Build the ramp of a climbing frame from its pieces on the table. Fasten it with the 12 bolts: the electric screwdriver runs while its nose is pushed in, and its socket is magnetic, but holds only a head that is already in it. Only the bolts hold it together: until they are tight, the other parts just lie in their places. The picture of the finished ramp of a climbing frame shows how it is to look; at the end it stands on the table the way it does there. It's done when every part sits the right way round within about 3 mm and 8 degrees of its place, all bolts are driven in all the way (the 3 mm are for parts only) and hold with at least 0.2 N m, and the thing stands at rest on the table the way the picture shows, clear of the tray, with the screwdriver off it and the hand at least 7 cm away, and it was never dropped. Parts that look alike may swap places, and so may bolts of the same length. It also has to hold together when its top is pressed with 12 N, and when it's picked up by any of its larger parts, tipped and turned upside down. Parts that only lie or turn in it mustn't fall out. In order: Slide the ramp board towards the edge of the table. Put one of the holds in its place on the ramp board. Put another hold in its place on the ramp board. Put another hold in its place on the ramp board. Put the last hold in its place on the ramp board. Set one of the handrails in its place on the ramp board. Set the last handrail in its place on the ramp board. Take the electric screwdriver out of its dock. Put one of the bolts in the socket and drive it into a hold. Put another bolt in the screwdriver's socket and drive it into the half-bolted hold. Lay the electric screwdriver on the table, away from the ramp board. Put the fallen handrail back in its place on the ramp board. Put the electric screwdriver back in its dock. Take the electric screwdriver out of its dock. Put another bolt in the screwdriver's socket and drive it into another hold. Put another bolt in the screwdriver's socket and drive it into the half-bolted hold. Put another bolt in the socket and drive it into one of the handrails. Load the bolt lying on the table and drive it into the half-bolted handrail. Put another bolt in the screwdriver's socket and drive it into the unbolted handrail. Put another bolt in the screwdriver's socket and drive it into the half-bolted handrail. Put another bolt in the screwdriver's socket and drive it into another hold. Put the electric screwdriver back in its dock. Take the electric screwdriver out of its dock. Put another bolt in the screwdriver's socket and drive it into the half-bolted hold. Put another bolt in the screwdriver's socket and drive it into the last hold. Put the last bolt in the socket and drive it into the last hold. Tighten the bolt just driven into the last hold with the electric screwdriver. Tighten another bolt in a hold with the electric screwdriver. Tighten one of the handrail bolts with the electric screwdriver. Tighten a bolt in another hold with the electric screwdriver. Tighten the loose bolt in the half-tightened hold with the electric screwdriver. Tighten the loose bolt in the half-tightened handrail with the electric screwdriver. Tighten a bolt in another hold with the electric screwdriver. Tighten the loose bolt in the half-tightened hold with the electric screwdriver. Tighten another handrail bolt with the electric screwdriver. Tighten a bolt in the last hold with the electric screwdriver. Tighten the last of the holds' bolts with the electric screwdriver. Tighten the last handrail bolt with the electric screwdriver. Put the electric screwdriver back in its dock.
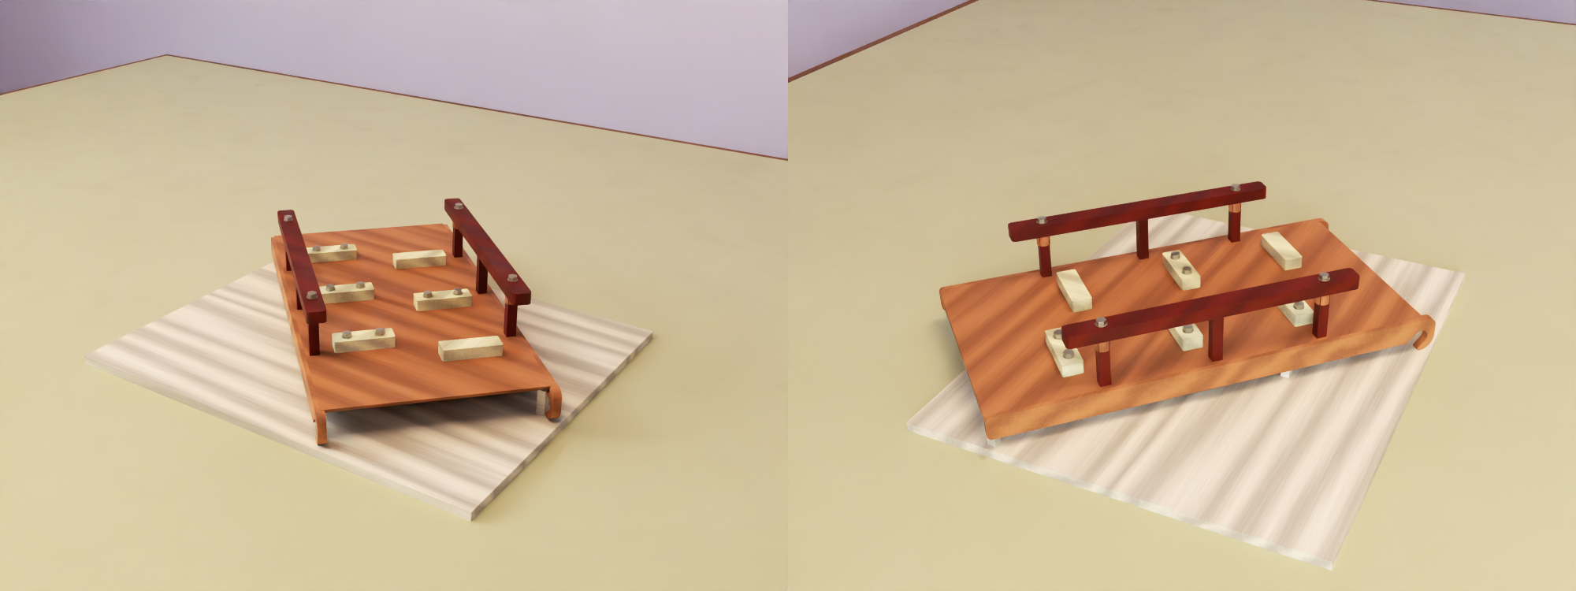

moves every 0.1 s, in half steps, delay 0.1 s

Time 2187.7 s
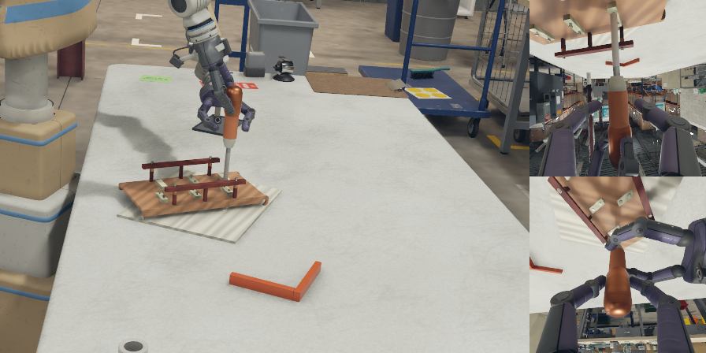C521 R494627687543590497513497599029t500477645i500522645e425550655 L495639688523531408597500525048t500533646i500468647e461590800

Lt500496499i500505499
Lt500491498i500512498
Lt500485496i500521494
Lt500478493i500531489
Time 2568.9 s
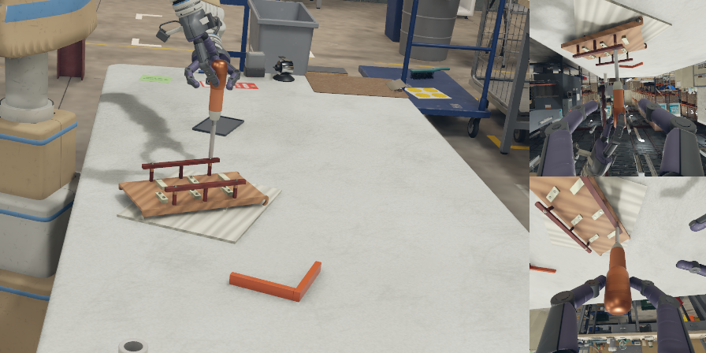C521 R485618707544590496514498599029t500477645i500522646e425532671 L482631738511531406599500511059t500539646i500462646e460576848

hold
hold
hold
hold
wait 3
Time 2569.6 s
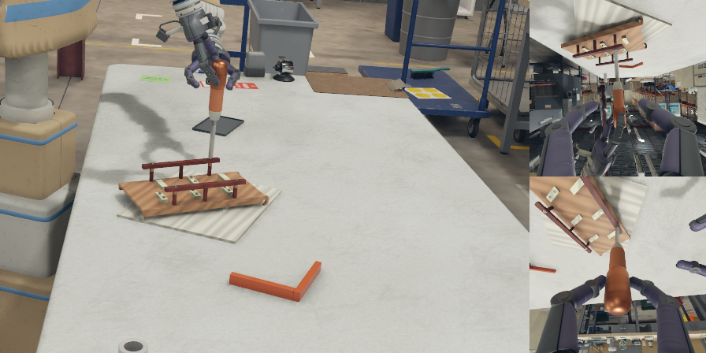C521 R485618707544590496514498599029t500477645i500522646e425532671 L482631738511531406599500511059t500539646i500462646e460576848

hold
hold
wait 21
Lt500499500i500501500
L497496493t500494500i500509499
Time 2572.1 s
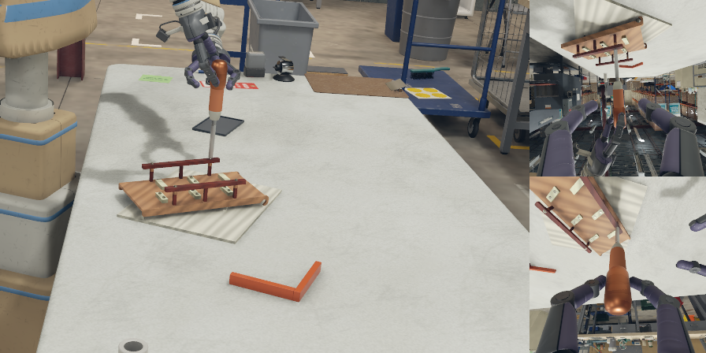C521 R485618707544590496514498599029t500477645i500522646e424532671 L482631738511531406599500511059t500539646i500462646e460576848

L498496480t500486498i500520496
L503496453t500479495i500529492
L505498430t500503500i500494501
L506498413t500511502e526512424
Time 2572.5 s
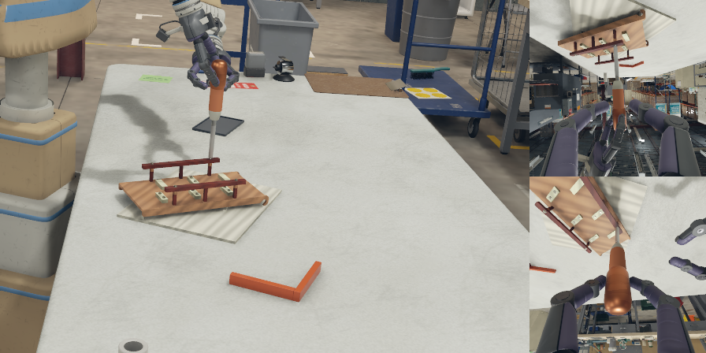C521 R485618707544590496514498599029t500477645i500522646e425532671 L483630734511531406599500511028t500525644i500480643e461576845

L506498411t500510503i500485504
L505496422
L505498438
L505498452
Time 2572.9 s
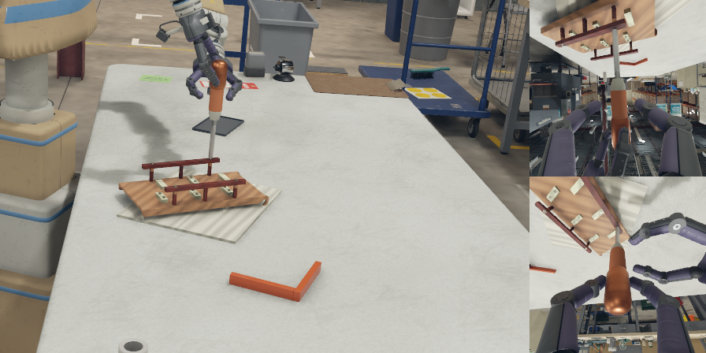C521 R485618707544590496514498599029t500477645i500522646e424532671 L485631715510531406599500511048t500533646i500468646e465579830

L503498463
L502496477
hold
L497498496
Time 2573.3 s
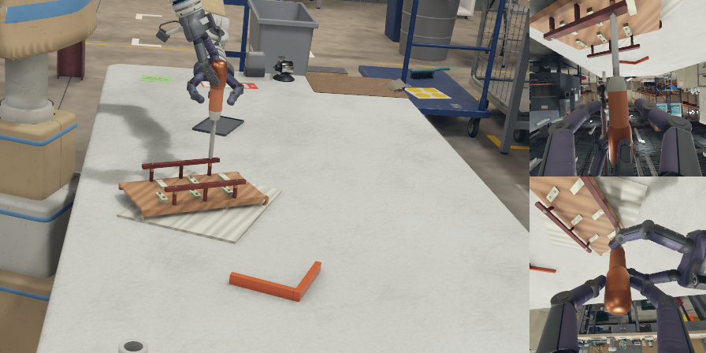C521 R485618707544590496514498599029t500477645i500522646e424532671 L486631708511531406599500511048t500533646i500468646e466580823

hold
R498496498
hold
hold
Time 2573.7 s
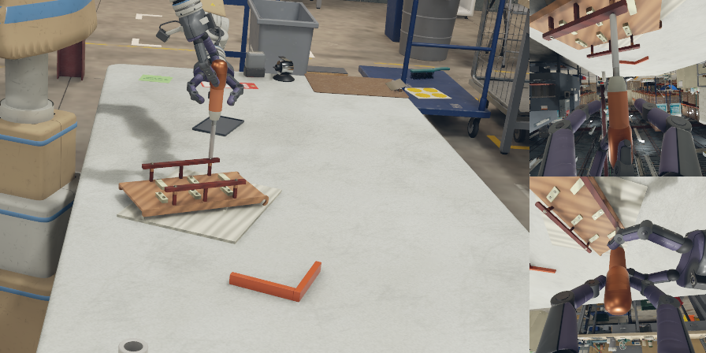C521 R485618707544590496514498599029t500477645i500522646e424532671 L485631708511531406599500511048t500533646i500468646e466580822

L498496500
hold
Lt500499500i500502500
Lt500494499i500509499
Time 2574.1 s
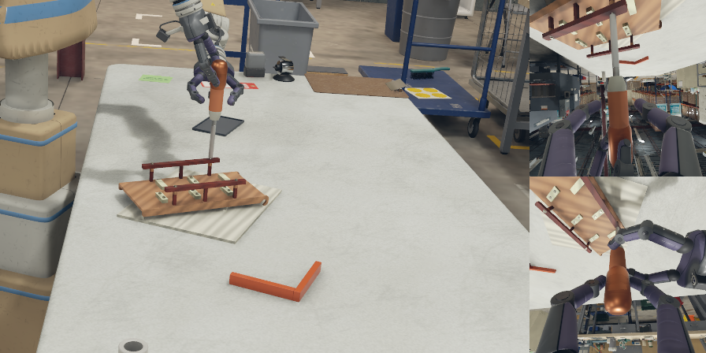C521 R485618707544590496514498599029t500477645i500522646e424532671 L486631708511531406599500511048t500533646i500468646e466580822

L496496501t500488497i500517496
Lt500499500i500499500
Lt500501501i500498501
Lt500502501i500495502
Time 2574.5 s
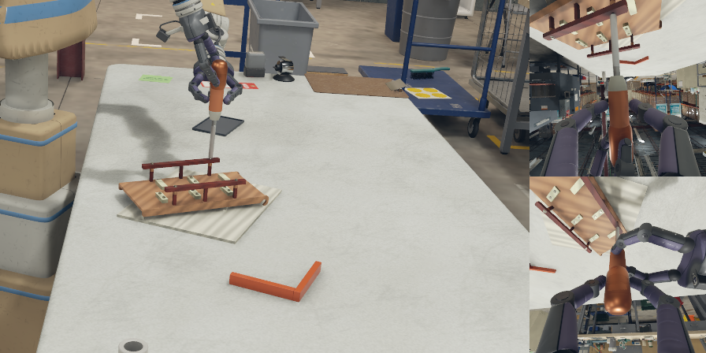C521 R485618707544590496514498599029t500477645i500522646e424532671 L485631708511531406599500511033t500526645i500476645e466580823

Lt500496501i500503501
hold
Lt500499500i500501500
Lt500493498i500510497
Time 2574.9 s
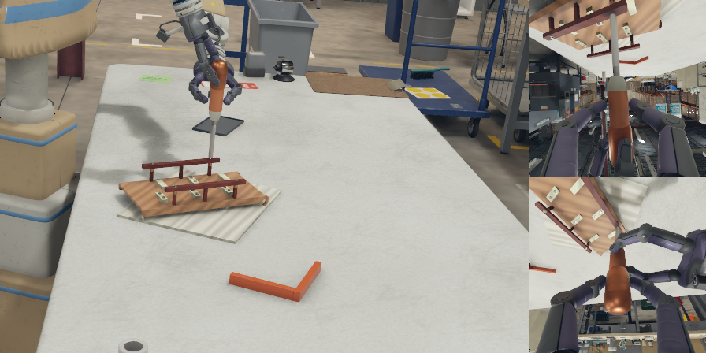C521 R485618707544590496514498599029t500477645i500522646e424532671 L485631708511531406599500511031t500524646i500477646e466580823

Lt500487496i500519494
Lt500480492i500528488
Lt500477490i500532484
hold
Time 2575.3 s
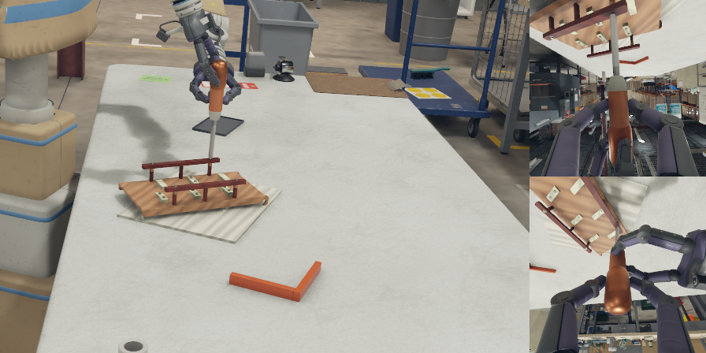C521 R485618707544590496514498599029t500477645i500522646e424532671 L485631708511531406599500511023t500521645i500481645e466580823

Lt500477490i500532484
hold
hold
hold
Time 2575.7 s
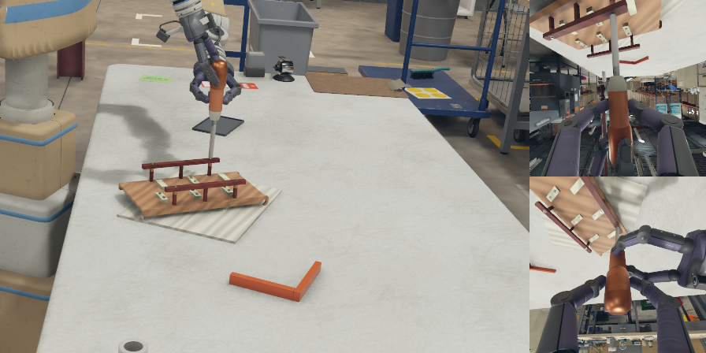C521 R485618707544590496514498599029t500477645i500522646e424532671 L485631708511531406599500511023t500521645i500481645e466580823

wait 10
R496498499
R498500500 L498500500
R498502500 L498502500
R496504499 L498504500
R496506499 L498504500
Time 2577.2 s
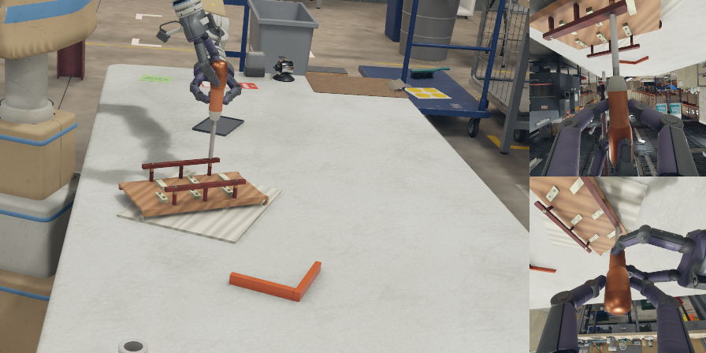C521 R485618707545589496514498599029t500477645i500522646e424532671 L486631708511531406599500511023t500521645i500481645e466581822

L498504500
hold
hold
hold
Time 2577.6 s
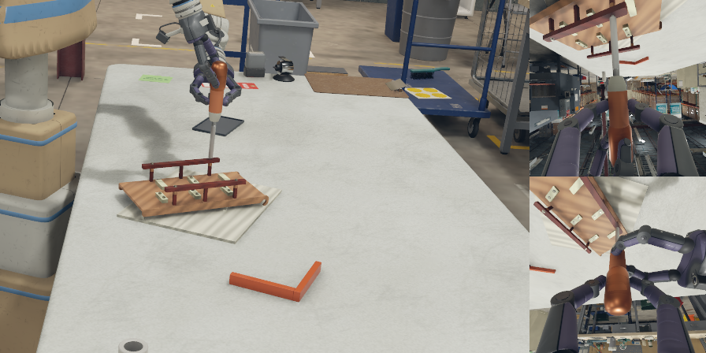C521 R485619707545589496514498599029t500477645i500522646e425532671 L485631708511531405599500511023t500521645i500481645e466581822

Ri500467484
R496502499
hold
hold
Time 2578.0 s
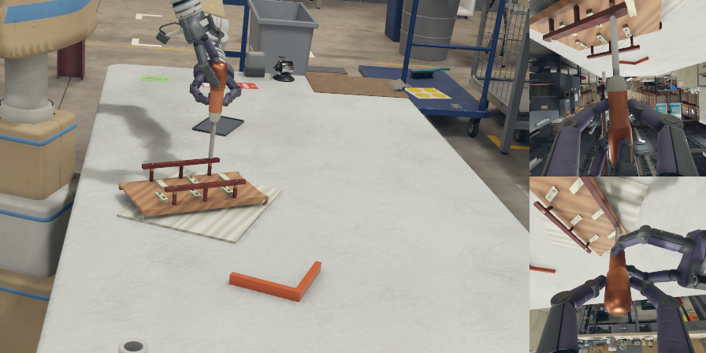C521 R485619707545589496514498599029t500477645i500522645e425532671 L485632708511531406599500511023t500521645i500481645e466581822

L498500500
R498502498
L498502500
hold
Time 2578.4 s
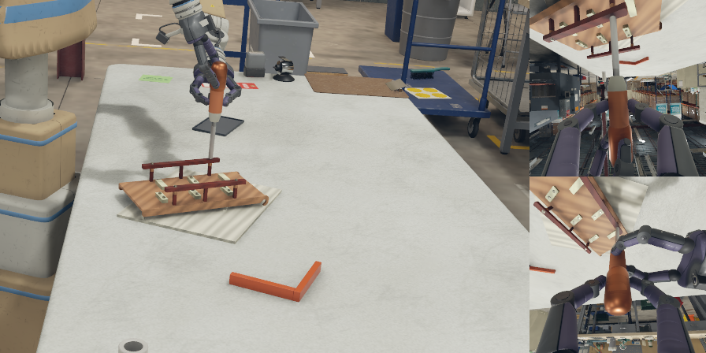C521 R485619707545589496514498599029t500477645i500522645e425533671 L485632708511531406599500511023t500521645i500481645e466581822

hold
Lt500477490
hold
hold
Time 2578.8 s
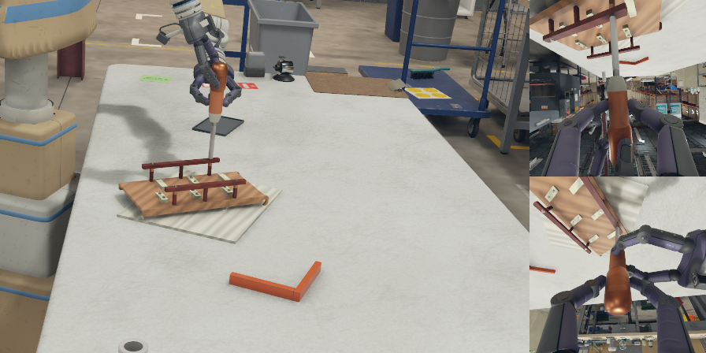C521 R485619707545589496514498599029t500477645i500522645e425533671 L486632708511531406599500511023t500521645i500481645e466581822

hold
hold
hold
R496502499 L498502500
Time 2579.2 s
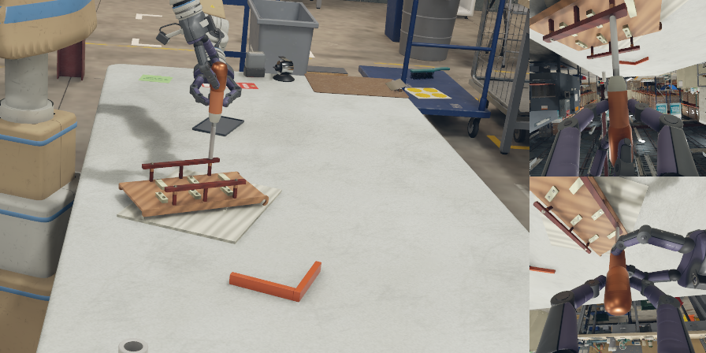C521 R485619707545589496514498599029t500477645i500522645e425533671 L486632708511531406599500511023t500521645i500481645e466581822

hold
hold
hold
hold
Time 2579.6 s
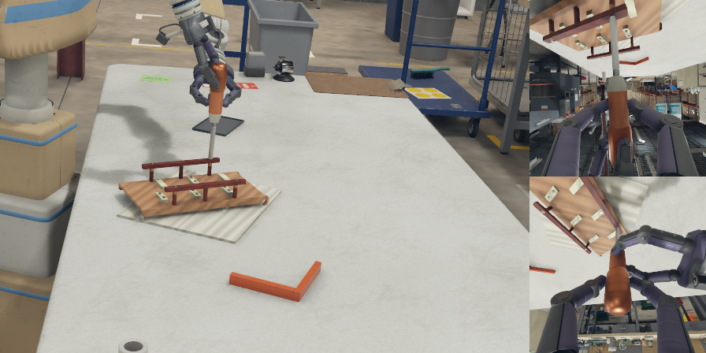C521 R485619707545589496514498599029t500477645i500522645e425533671 L485632708511531406599500511023t500520645i500481645e466582822

R498502498 Li500534483
Li500533483
hold
L496502503
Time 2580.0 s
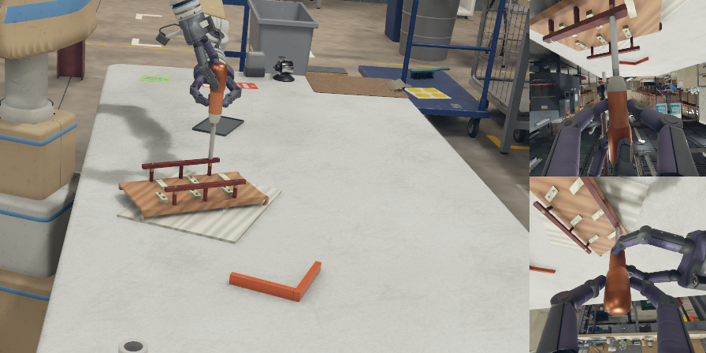C521 R485620707545589496514498599029t500477645i500522645e425533671 L486632708511531406599500511023t500520645i500481646e466582822

hold
hold
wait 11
R498498498 L498498500
R496494499 L496492501
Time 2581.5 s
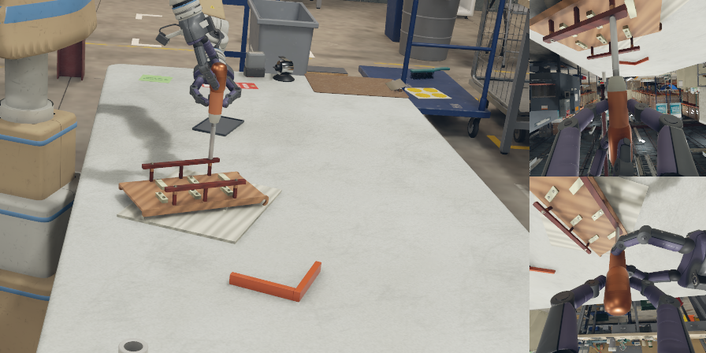C521 R485620707545589496514498599029t500477645i500522645e425533671 L486632708511531405599500511023t500520645i500481645e465582822

R496492501 L496490501
R496494501
R498496498 Lt500487495i500520492
Lt500499500i500502500
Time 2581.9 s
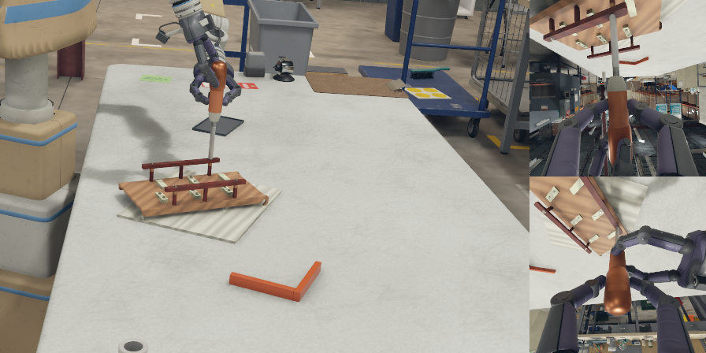C521 R485619707544589496514498599029t500477645i500522645e425532671 L485631709511531406599500511023t500520645i500481645e466581822

Lt500502500i500498500
Lt500503500i500496500
Lt500507500i500492500
Lt500508500i500491500
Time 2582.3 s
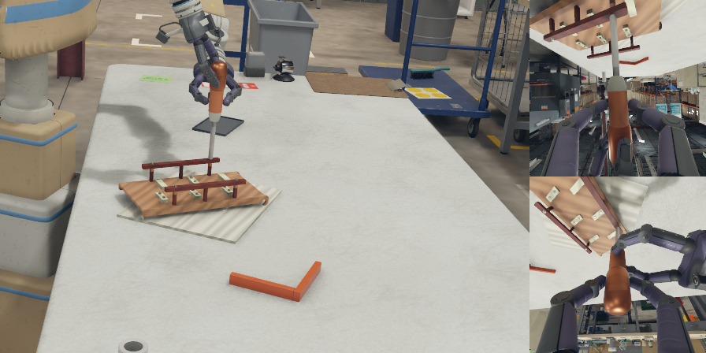C521 R485619707544590496514498599029t500477645i500522645e425532671 L485631709511531406599500511029t500524645i500478646e466581823

Lt500505500i500494500
hold
Lt500506501i500493501
hold
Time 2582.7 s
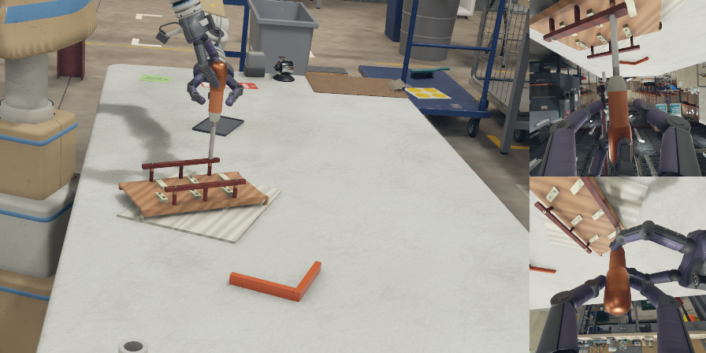C521 R485619707544590496514498599029t500477645i500522645e425532671 L485631709511531406599500511043t500530645i500470646e466581823

Lt500505500
hold
Lt500501500
hold
L496498503t500503500i500498500e501496496
L498498509t500502500
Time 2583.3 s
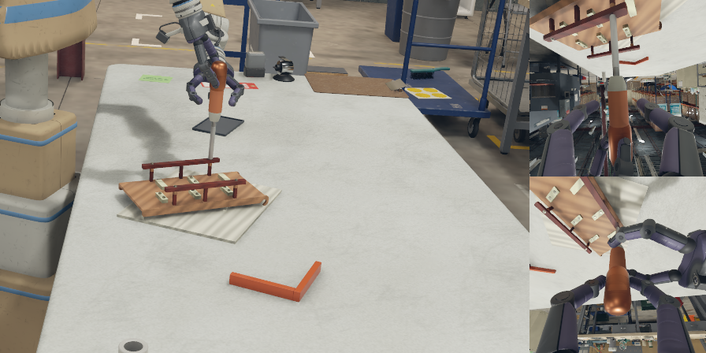C521 R485619707544590496514498599029t500477645i500522645e425532671 L485631709511531406599500511055t500536646i500464647e466581823

L496496523
L494496546
R496496501 L492494563
L490496567i500499500
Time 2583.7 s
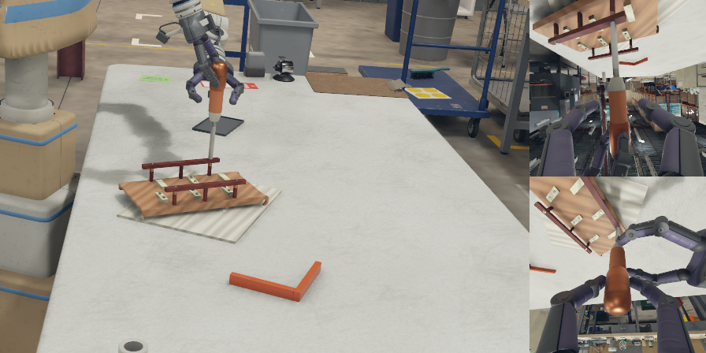C521 R485619707544589496514498599029t500477645i500522645e425532671 L485631714511531406599500512059t500538646i500463647e465580827

L490496557
L491498536
L493498518
hold
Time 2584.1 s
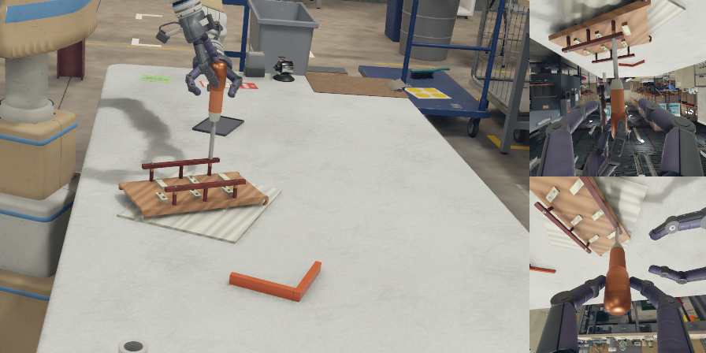C521 R485619707544590496514498599029t500477645i500522645e425532671 L484631725511531406599500512059t500538646i500462647e463578837

hold
hold
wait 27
R496482499
R496454501e489474504
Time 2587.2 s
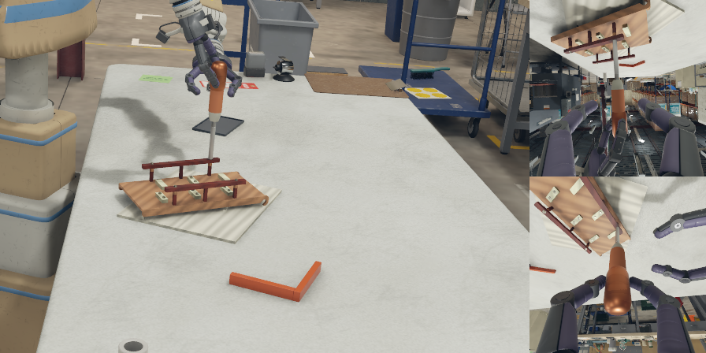C521 R485619707544590496514498599029t500477645i500522645e425532671 L484631726511531406599500511059t500538646i500462647e463578838

R496446501
R496466499
hold
hold
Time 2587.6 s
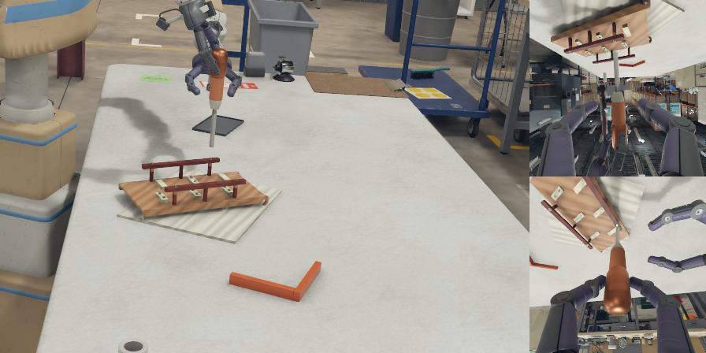C521 R485611707544589496514498599029t500477645i500522645e422528671 L483631726511531406599500511059t500538646i500462647e463578838

hold
hold
hold
hold
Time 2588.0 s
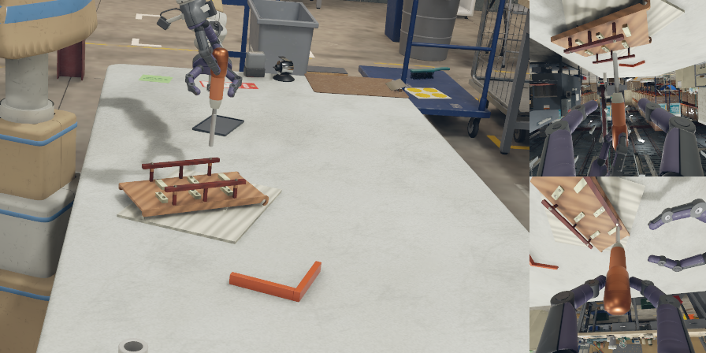C521 R485611707544590496514498599029t500477645i500522645e422528671 L484631726511531406599500511059t500538646i500462647e463578838

R496496499
hold
hold
hold
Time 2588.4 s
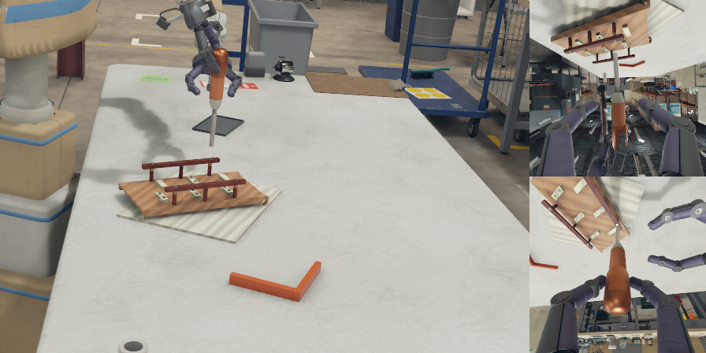C521 R485611707544590496514498599029t500477645i500522645e422528671 L484631726511531406599500511059t500538646i500462647e463578838

hold
hold
hold
hold
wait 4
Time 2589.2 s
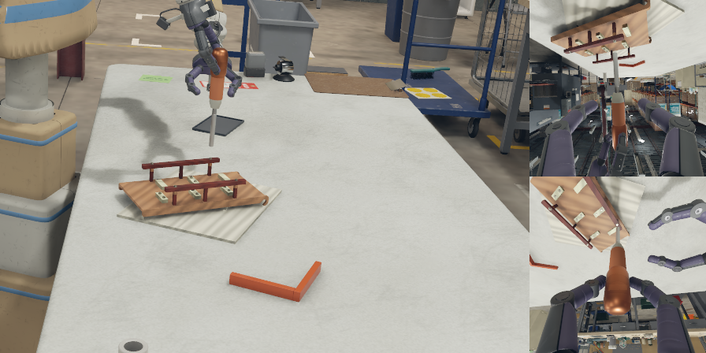C521 R485611707544590496514498599029t500477645i500522645e422528671 L484631726511531406599500511059t500538646i500462647e463578838

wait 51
R498494498 L498496502
R498490498 L500496508
R496476499 L501492526506498501500e499478515
R494462499 L501488547513498502500
R494454501498500500500 L508480572516498501500
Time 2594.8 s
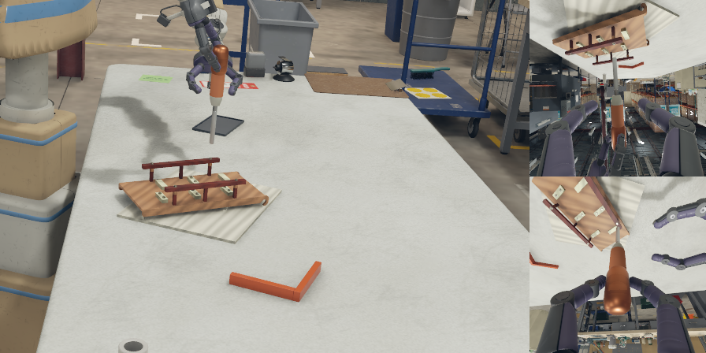C521 R485609707545589496514498599029t500477645i500522645e422526671 L484631730512534407599500512059t500538646i500462647e463576840

R496456501 L512478593521500502500
R498464500 L514474605525498503500
R498478498500500498500 L514472605525498505500e469434561
L514470605527498505500
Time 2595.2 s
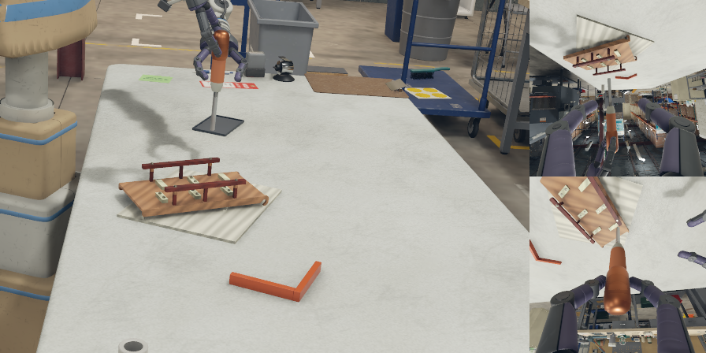C521 R485602708544590495514499599029t500477645i500522645e420522672 L487627749512547413599500514060t500538646i500462647e459566853

R497494496 L514470607527498505500e456458557
L514472605527498505500
L513474601525500505500
L512476585523500504500
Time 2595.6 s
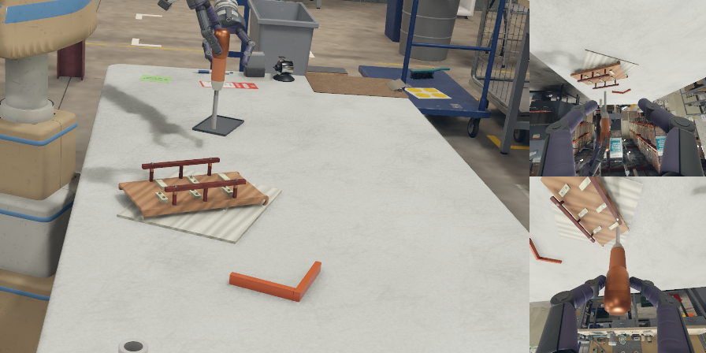C521 R485601707545589495514499599029t500477645i500522645e419522672 L490622771513562423599500516060t500538646i500462647e449556865

L510480565519500503500
L507486539
L503492518506500501500
hold
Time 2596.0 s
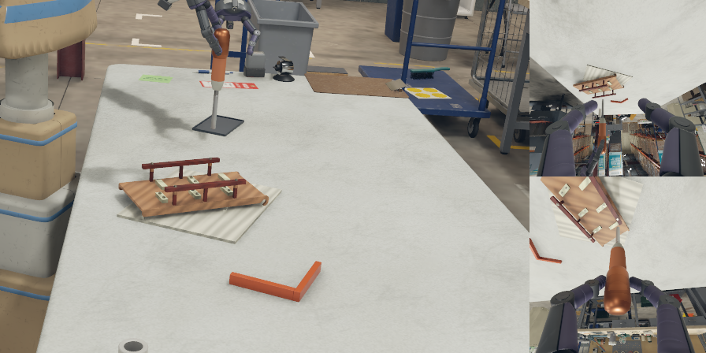C521 R485601707545589495514499599029t500477645i500522645e419522672 L493619783512570429599500516060t500538646i500462647e444552870

R496496499
L496496499
hold
hold
Ri500468485
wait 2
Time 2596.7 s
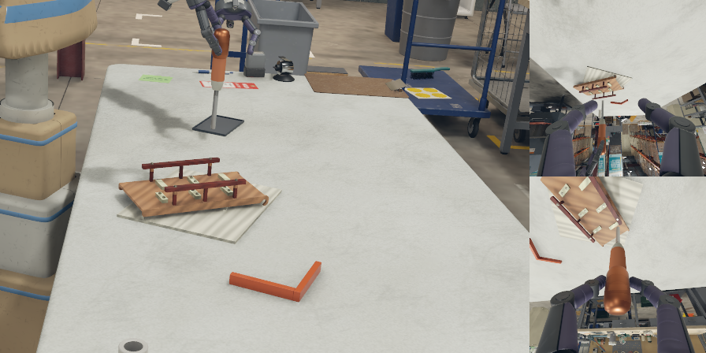C521 R485601707545589495514499599029t500477645i500522645e420522672 L493619784512571430599500516060t500538646i500462647e444552870

L498496498
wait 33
B501496500
B504488500
B509477500
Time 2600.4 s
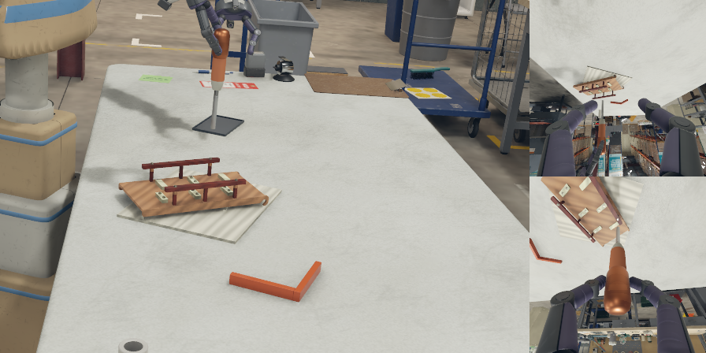C521 R485601707545589495514499599029t500477645i500522645e419522671 L493619783512571430599500516060t500538646i500462647e444552869

B513466500
B516456500
B519448499
B522442499
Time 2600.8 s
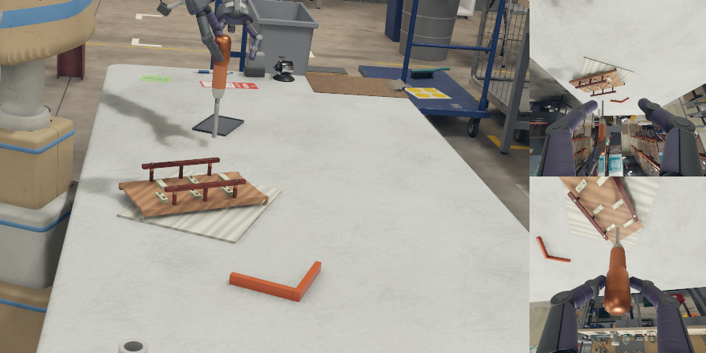C521 R486601690545589495514499599029t500477645i500522645e420522657 L494619766511571430599500516060t500538646i500462647e446552855

B523438500
B524435500
B525433499
B524435499
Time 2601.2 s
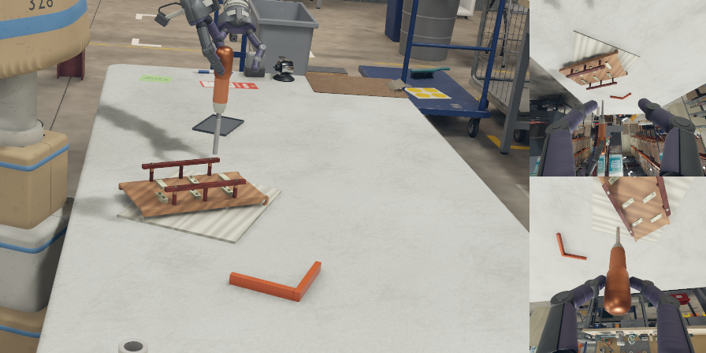C521 R488601663545589495514499599029t500477645i500522645e423522631 L496619740511571430599500516060t500538646i500462647e448552829

B522440499
B520446500
B517454500
B513464500
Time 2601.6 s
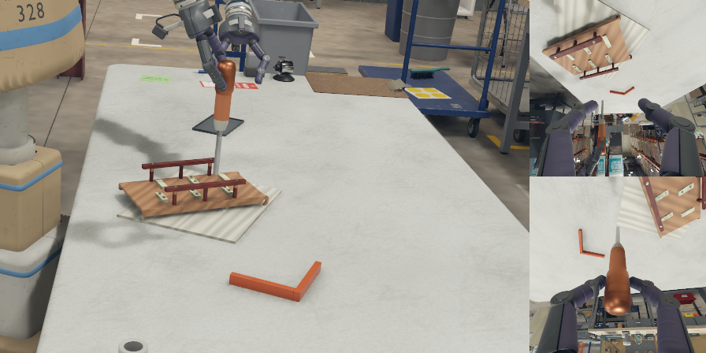C521 R490601637545589495514499599029t500477645i500522645e425522605 L498619714511571430599500516060t500538646i500462647e450552803

B509475499
B505486500
hold
hold
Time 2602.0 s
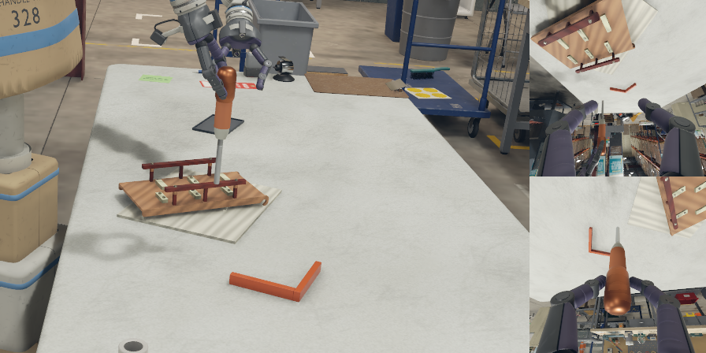C521 R491601627545589495514498599029t500477645i500522645e425522593 L499619704511571430599500516060t500538646i500462647e451552791

hold
hold
hold
hold
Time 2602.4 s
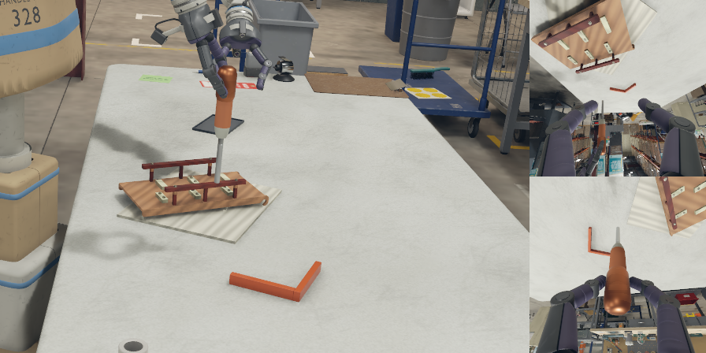C521 R491601628545589495514499599029t500477645i500522645e426522593 L499619705511571430599500516060t500538646i500462647e451552791

hold
hold
hold
hold
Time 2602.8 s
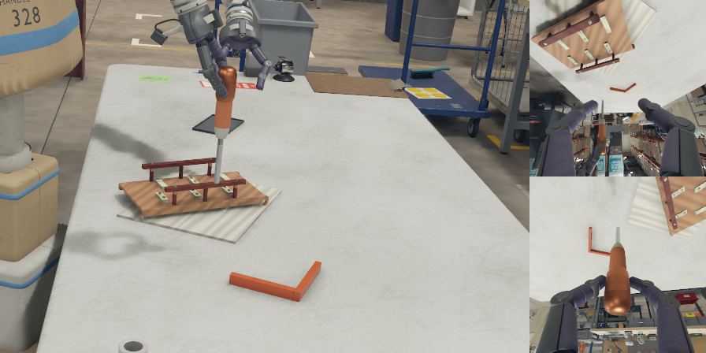C521 R491601628545589495514499599029t500477645i500522645e425522593 L499619705511571430599500516060t500538646i500462647e451552791

hold
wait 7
R495496497
R495496493
R491496483
